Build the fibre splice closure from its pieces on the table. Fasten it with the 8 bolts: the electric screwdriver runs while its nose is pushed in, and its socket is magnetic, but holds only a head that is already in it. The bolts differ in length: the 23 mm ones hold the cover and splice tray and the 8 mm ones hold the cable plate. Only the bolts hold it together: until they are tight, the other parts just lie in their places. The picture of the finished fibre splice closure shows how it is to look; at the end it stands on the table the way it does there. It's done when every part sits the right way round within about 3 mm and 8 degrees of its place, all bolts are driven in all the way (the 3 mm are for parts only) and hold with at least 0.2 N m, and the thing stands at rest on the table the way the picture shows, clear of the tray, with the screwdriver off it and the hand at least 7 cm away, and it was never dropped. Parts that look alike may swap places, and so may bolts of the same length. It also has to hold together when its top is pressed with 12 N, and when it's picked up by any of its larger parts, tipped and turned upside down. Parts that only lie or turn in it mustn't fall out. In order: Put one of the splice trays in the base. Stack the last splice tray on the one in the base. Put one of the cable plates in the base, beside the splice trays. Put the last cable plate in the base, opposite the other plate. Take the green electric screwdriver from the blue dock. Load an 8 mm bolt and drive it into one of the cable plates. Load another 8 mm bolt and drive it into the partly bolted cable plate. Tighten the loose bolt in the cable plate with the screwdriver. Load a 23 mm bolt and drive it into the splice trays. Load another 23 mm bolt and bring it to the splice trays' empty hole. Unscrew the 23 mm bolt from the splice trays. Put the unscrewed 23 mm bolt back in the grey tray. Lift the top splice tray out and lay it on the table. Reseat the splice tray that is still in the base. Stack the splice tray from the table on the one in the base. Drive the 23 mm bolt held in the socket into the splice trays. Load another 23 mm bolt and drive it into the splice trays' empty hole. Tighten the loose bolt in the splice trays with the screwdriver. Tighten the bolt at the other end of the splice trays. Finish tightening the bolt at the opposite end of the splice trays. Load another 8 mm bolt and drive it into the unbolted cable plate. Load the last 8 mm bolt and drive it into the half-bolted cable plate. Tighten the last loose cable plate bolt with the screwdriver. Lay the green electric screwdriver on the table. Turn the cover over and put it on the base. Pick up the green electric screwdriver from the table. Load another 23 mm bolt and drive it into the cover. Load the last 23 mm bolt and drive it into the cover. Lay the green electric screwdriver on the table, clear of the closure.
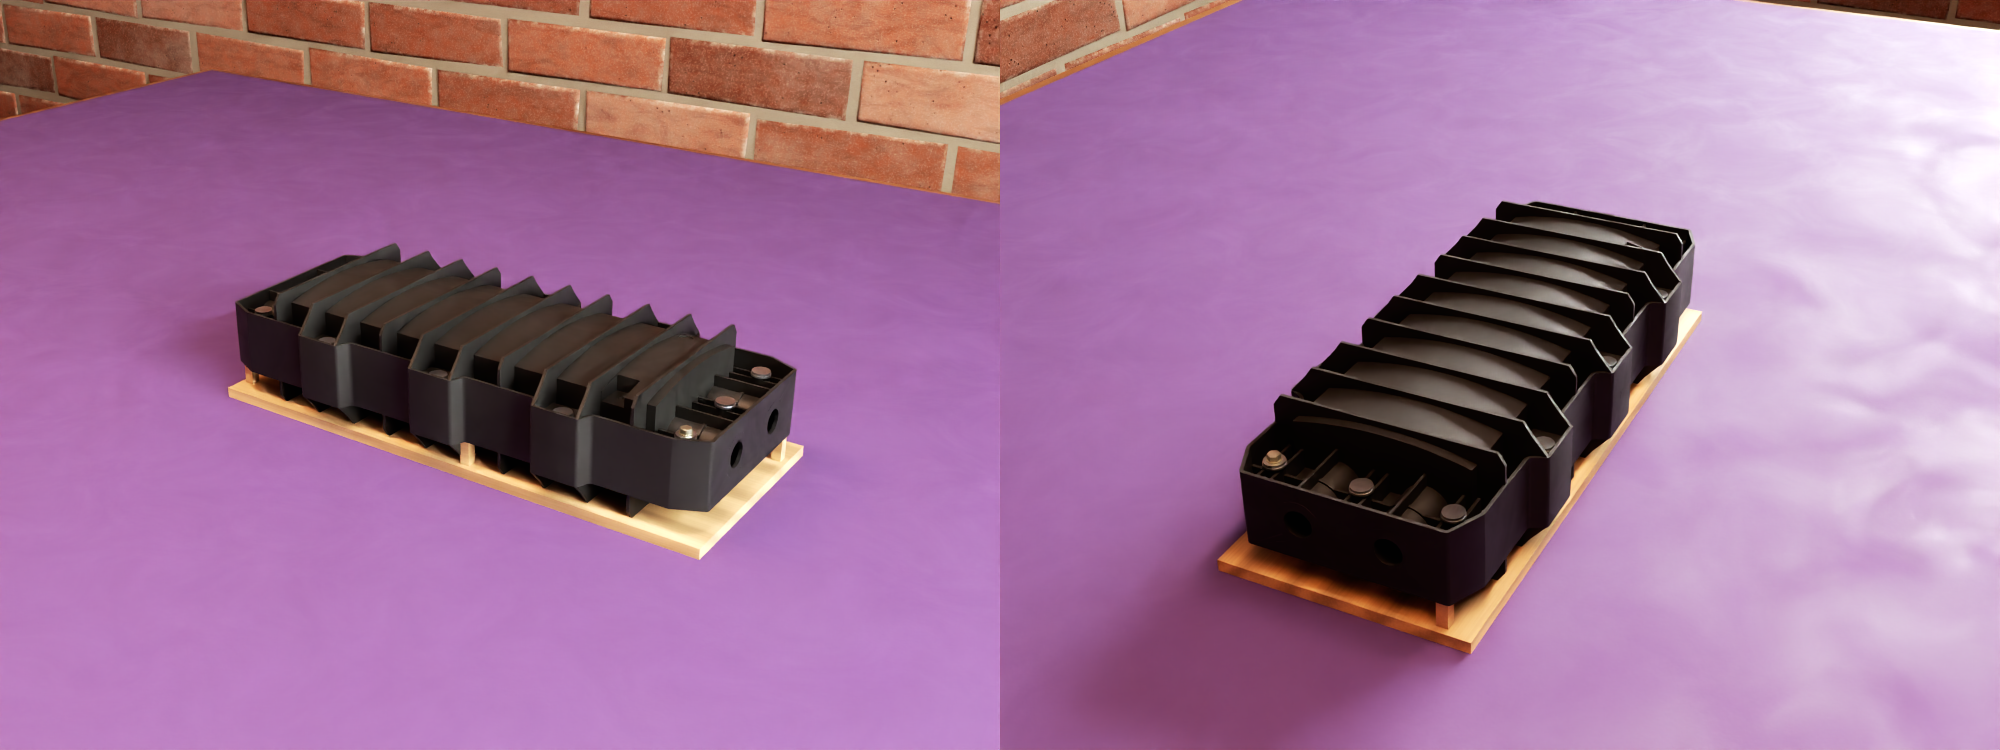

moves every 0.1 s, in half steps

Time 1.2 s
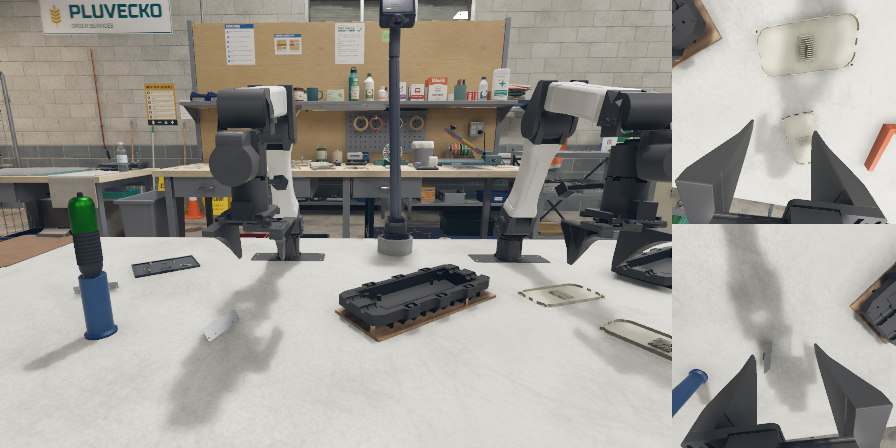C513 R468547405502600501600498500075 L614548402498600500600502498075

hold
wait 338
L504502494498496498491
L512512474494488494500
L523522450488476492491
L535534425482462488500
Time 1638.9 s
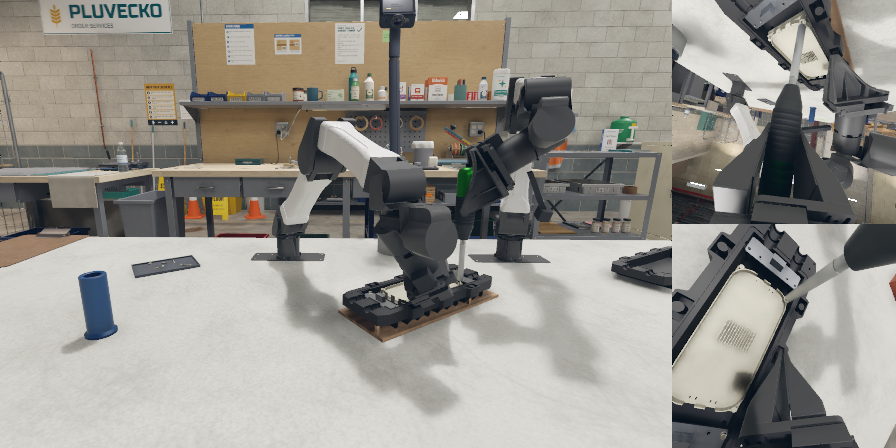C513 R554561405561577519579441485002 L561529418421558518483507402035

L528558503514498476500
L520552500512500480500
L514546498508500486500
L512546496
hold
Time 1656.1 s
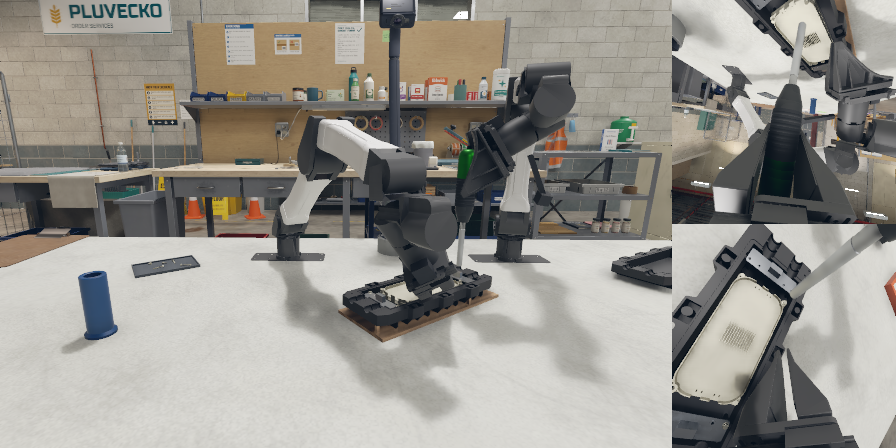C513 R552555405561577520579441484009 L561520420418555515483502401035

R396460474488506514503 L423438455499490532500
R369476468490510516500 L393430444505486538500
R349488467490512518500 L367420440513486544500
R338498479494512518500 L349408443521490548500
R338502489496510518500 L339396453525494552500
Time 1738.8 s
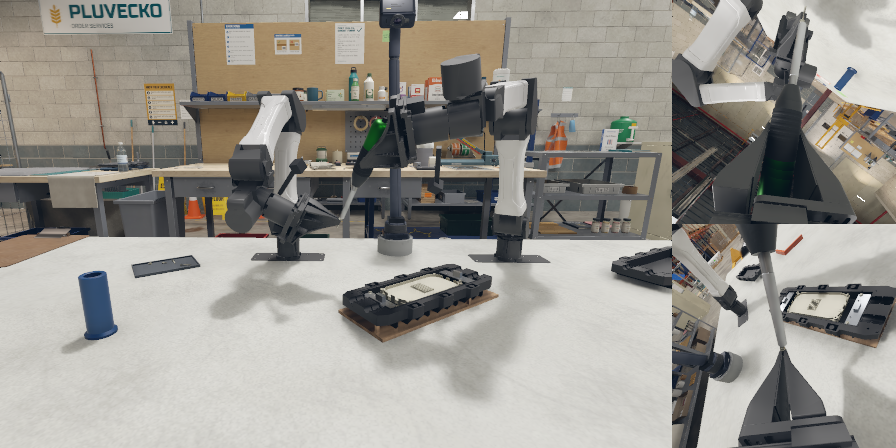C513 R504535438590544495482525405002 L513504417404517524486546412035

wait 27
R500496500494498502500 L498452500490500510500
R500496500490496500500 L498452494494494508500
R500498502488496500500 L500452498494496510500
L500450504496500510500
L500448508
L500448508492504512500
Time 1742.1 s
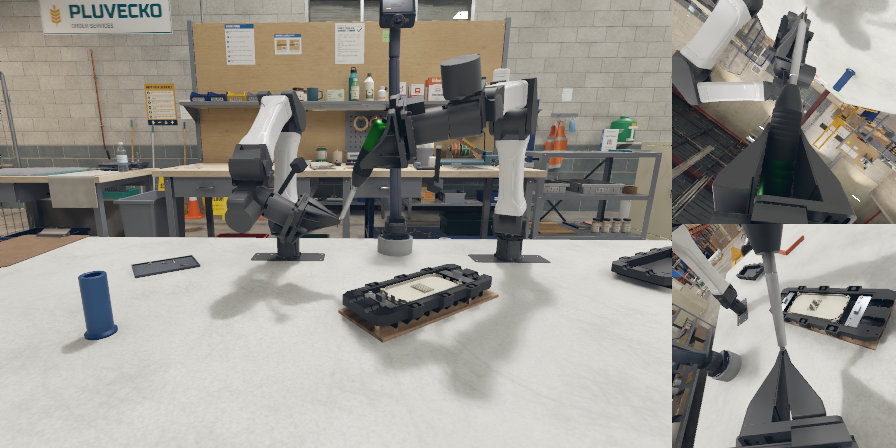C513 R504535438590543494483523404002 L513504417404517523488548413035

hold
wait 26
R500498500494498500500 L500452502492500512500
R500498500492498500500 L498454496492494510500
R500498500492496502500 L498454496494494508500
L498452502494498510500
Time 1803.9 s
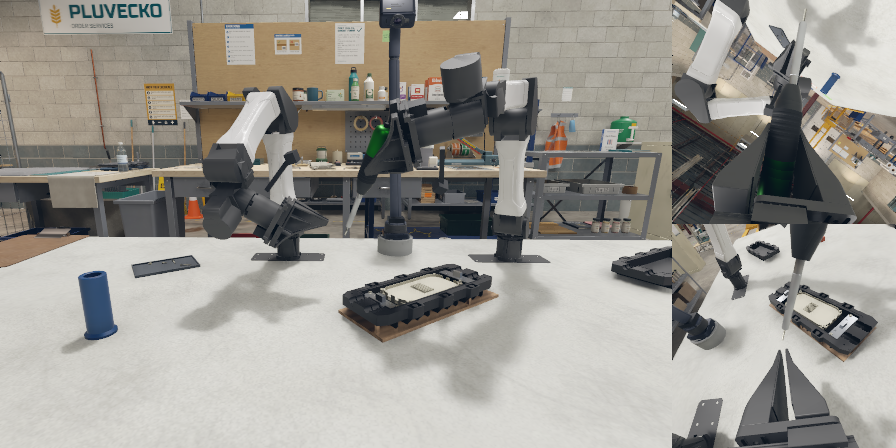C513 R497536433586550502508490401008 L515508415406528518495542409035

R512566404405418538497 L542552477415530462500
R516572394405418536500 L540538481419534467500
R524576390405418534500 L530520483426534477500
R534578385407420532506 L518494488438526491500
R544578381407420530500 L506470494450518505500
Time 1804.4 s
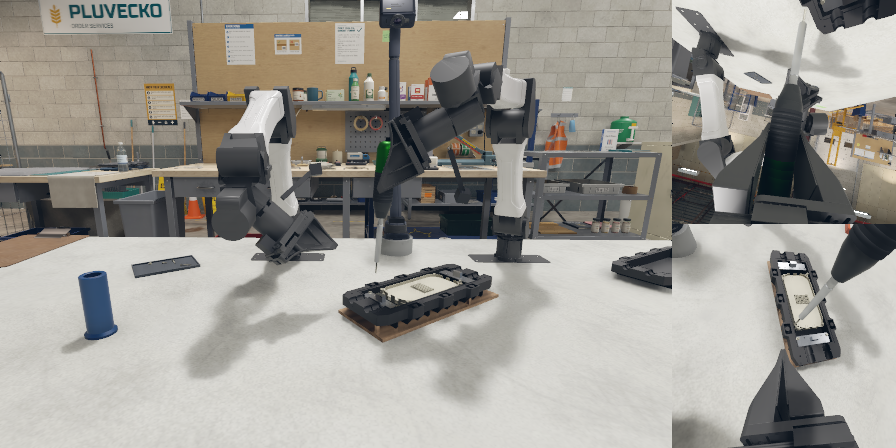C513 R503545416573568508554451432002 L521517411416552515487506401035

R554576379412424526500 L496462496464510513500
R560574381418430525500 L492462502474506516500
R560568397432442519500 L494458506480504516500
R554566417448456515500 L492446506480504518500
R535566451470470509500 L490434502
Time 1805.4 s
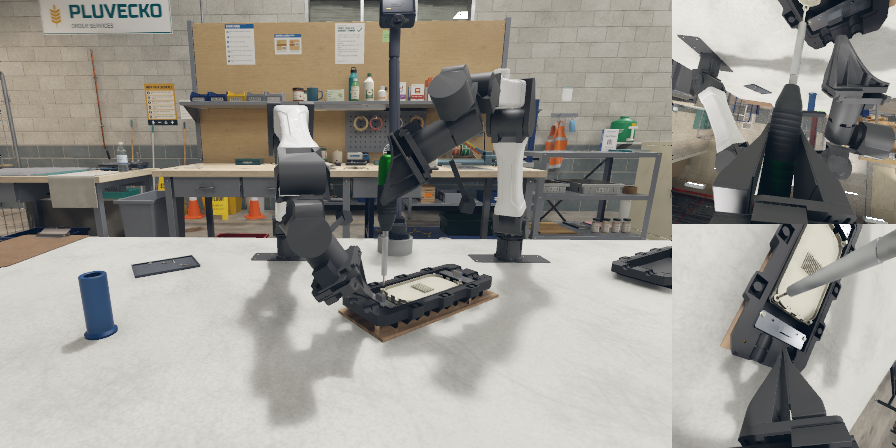C513 R517561397560580503579440490002 L523522412418555514484502401035

R498540502 L490434502
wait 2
R496540502
R494548502502496506500
R490554504502496510500
R486562504504496514500
R482568504504496516500
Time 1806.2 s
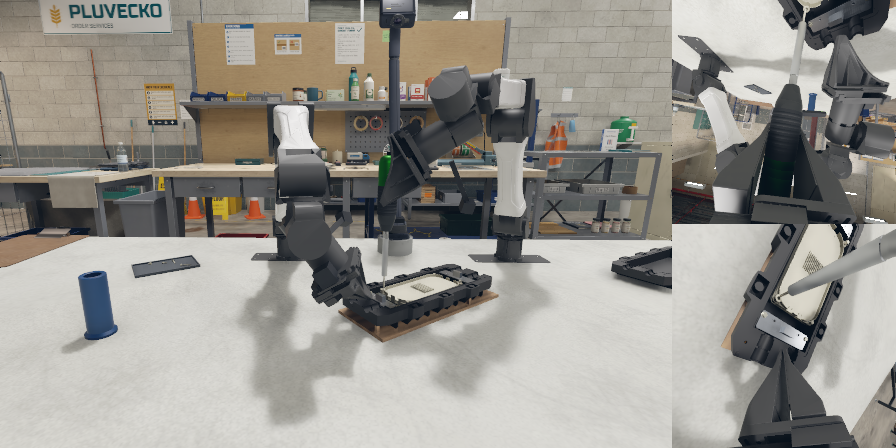C513 R517562397560580503580440490002 L523523412418555514484502401035

R480570504
hold
hold
hold
hold
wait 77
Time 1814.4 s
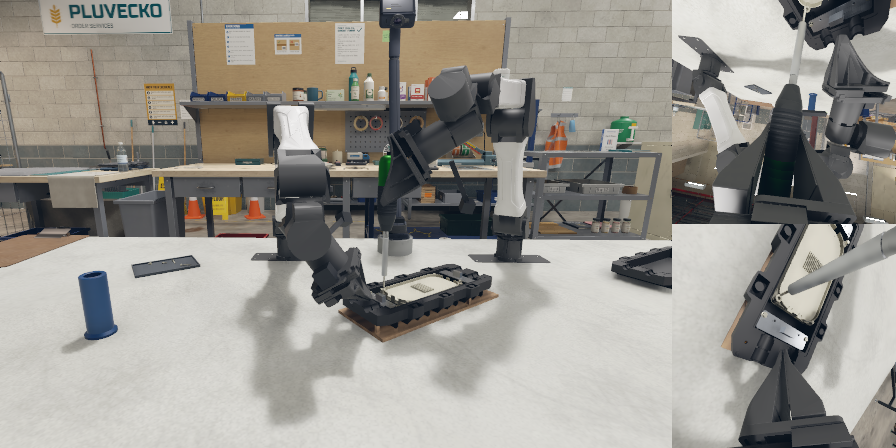C513 R517562397560580503580440490002 L523523412418555514484502401035

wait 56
L486436502484508522500
L484442506488514522500
L484446502488512522500
L486450498486510518500
L486452496
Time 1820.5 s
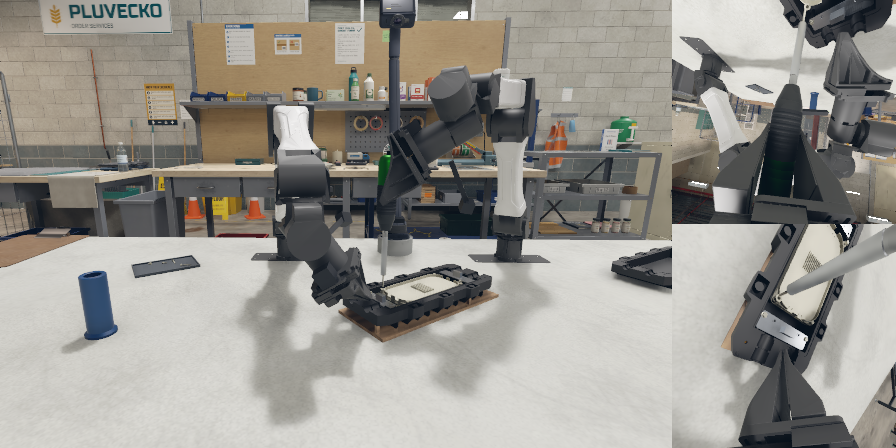C513 R517562397560580503580440490002 L523522412418555515483501402035

L486452496486506516500
L486452496486506516500
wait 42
L490454492484504514500
L492456486482504512500
L490456490484504514500
L488452496488504514500
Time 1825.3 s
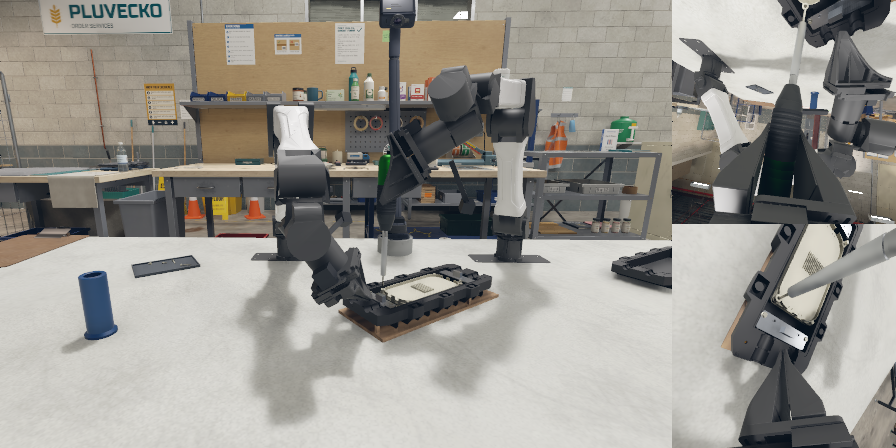C513 R517562397560580503579440490002 L523522412418555515482500402035

L488452498490504516500
hold
L488452498
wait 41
L490454494488502514500
L492456488486500512500
L492456490
L490452494488502514500
L490450498490504516500
hold
hold
hold
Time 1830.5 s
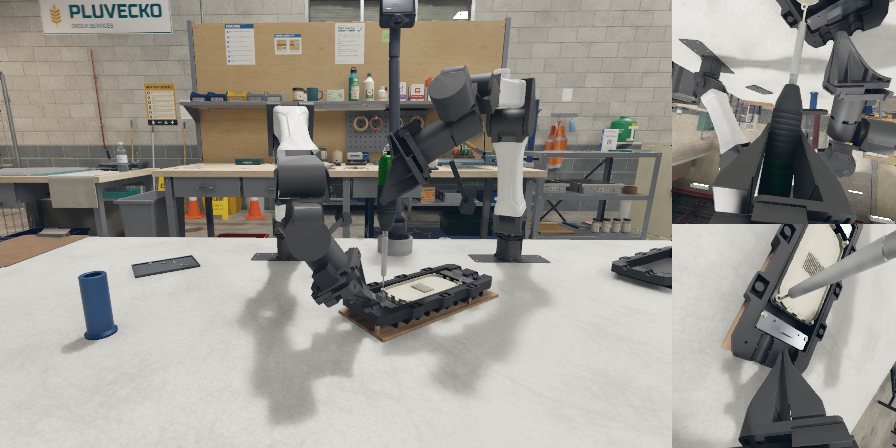C513 R517562397561580503579440490002 L523523412418555515482500402035

hold
hold
hold
hold
hold
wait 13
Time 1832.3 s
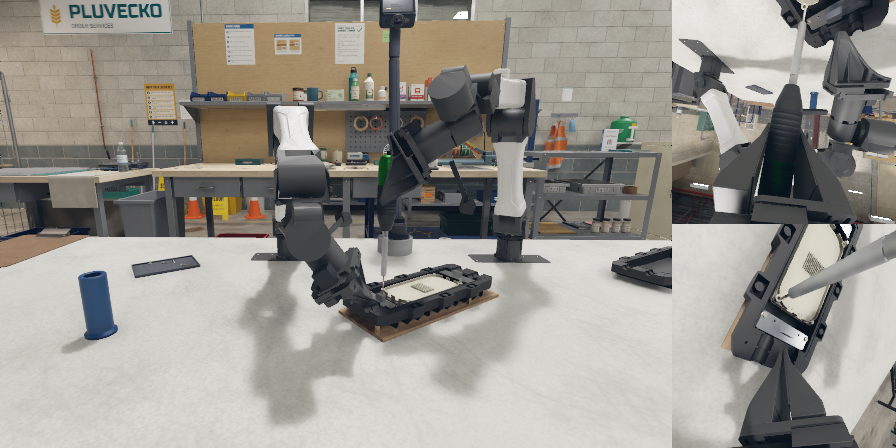C513 R517562397561580503579440490002 L523523412418555515482500402035

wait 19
L488460498492504514500
L486476494494504512500
L484486492496504510500
L482490492498504510500
L482492490
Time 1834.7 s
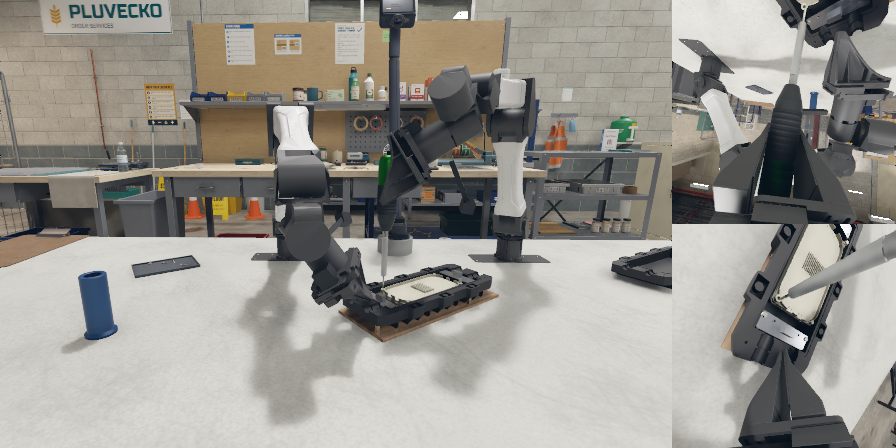C513 R517562397561579503579440490002 L523523412418555515482500402035

L482496490
L482494490498504510500
L482494492498504510500
L482496492
L482498490500504508500
L482500490
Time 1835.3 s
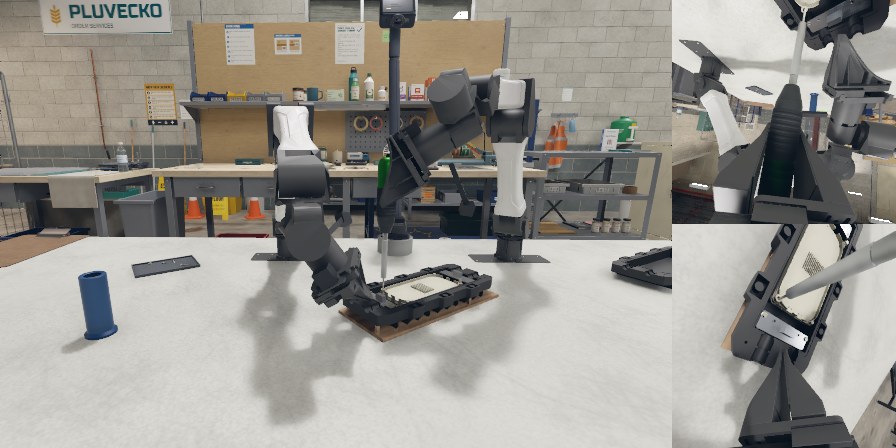C513 R517562397561579503579440490002 L523524411418556515482501402035

hold
hold
hold
hold
hold
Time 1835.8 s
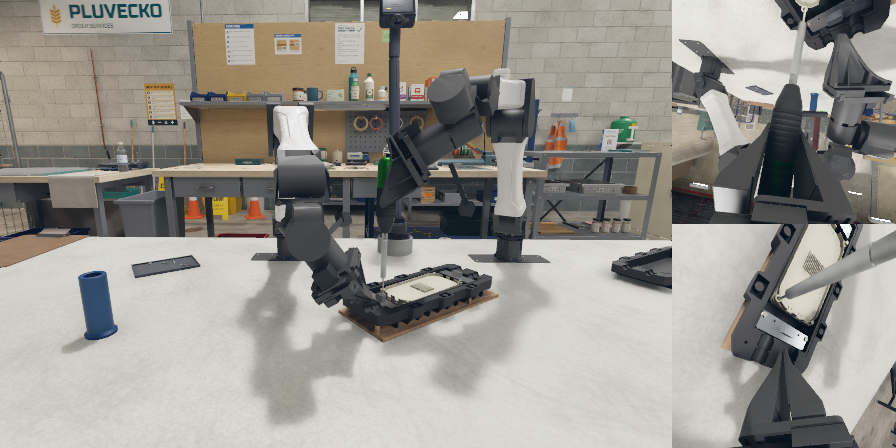C513 R517562397561579503579440490002 L523524411418555515482501402035

hold
hold
hold
hold
hold
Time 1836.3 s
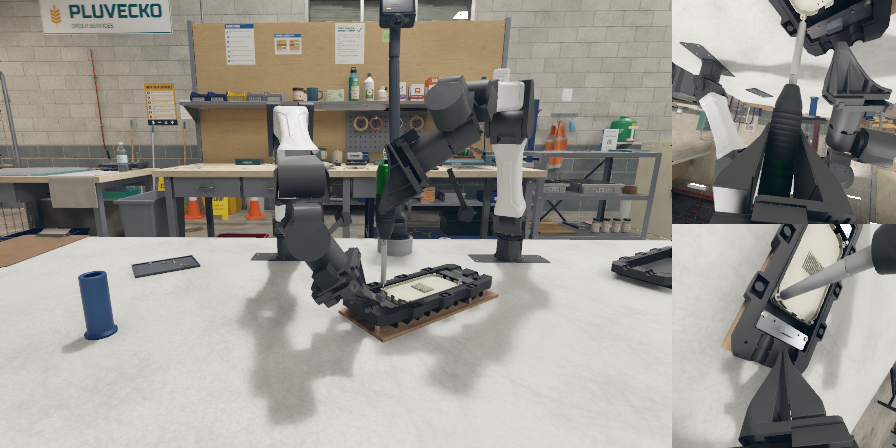C513 R517562397561579503579440490002 L522527411419556516482503402035

hold
hold
hold
hold
hold
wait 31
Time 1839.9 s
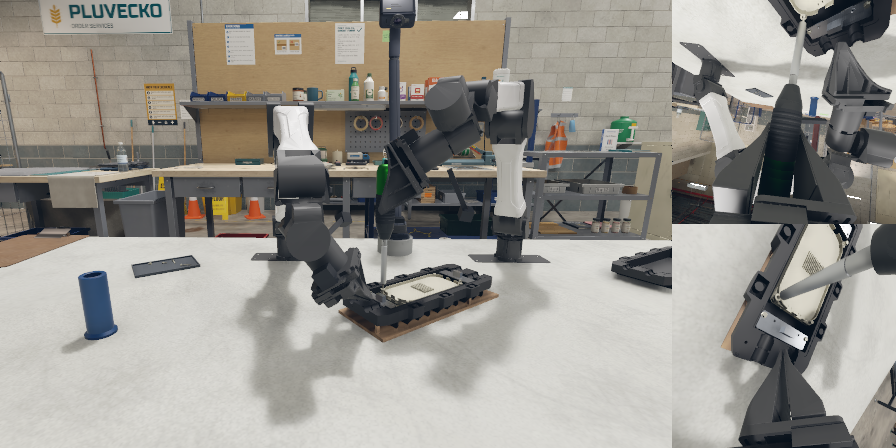C513 R517562397561579503579440490002 L522527411419556516482503402035

hold
hold
hold
hold
hold
hold
hold
hold
R482566504502496518500
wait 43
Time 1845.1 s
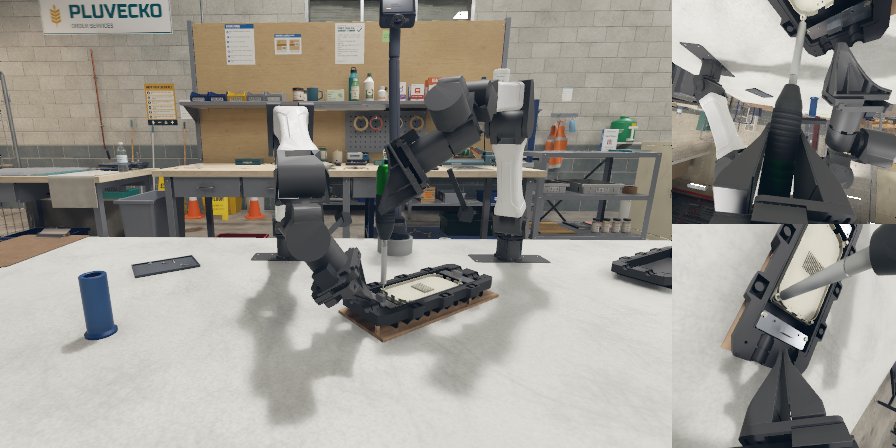C513 R517562397561579503579440490002 L522527411419556516482503402035

hold
hold
hold
hold
hold
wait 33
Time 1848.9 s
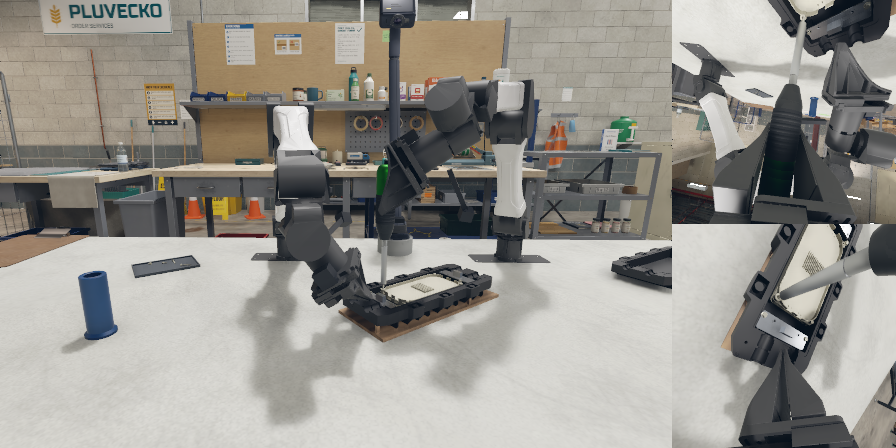C513 R517562397561579503579440490002 L522527411419556517482503402035

hold
hold
hold
hold
hold
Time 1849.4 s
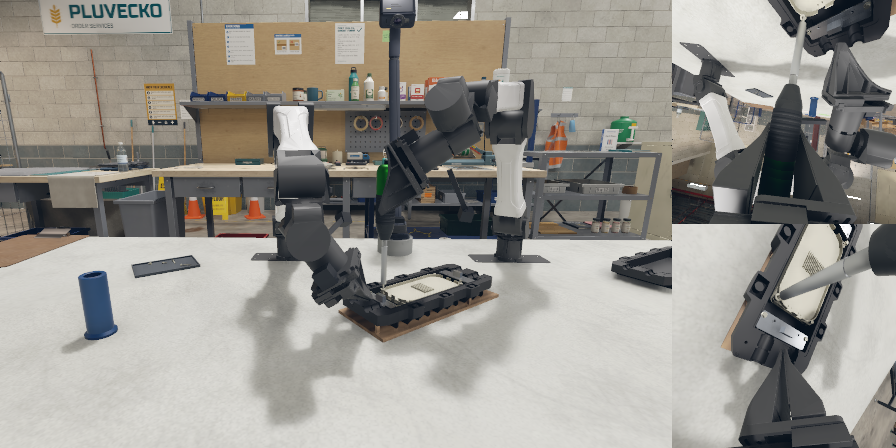C513 R517562397561579503579440490002 L522527411419556517482503402035

hold
hold
L490446500488504516500
L498404508480504524500
L500392510478504526500
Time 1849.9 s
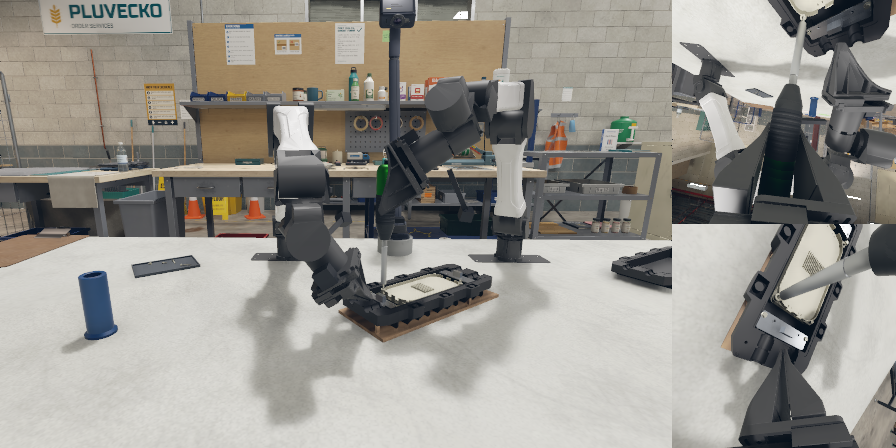C513 R517562397561579503579440490002 L522526411419556516482503402035

L498392510
hold
hold
hold
hold
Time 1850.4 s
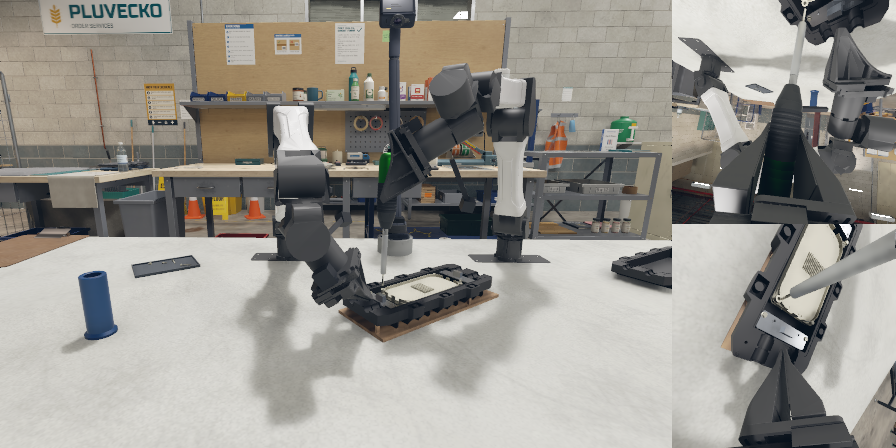C513 R517562397561579503579440490002 L523521412417554514482499402035

hold
hold
hold
hold
hold
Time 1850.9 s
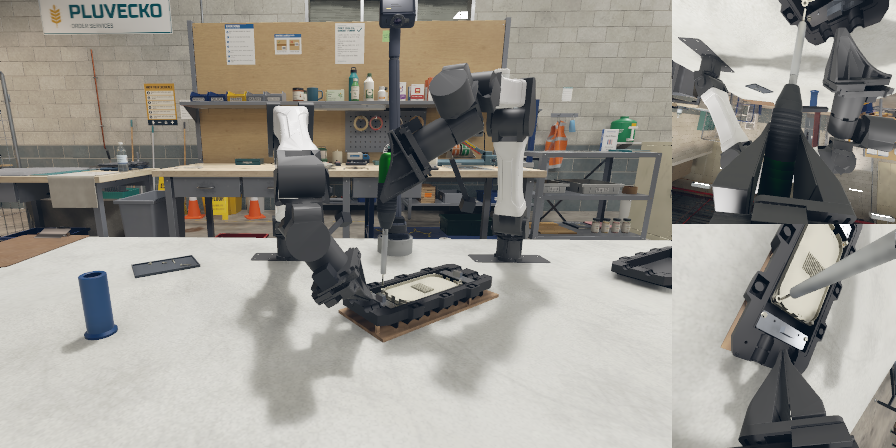C513 R517562397561579503579440490002 L523521412417554514482499402035

hold
hold
hold
hold
hold
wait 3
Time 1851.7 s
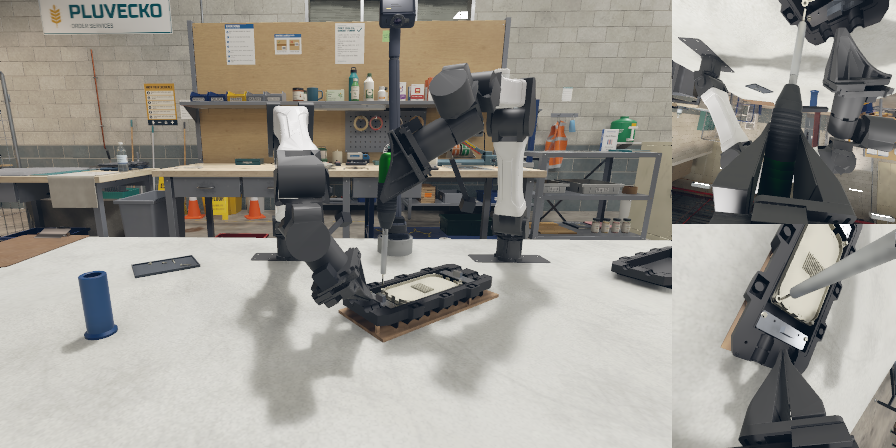C513 R517562397561579503579440490002 L523521412417554514482499402035

hold
hold
hold
hold
hold
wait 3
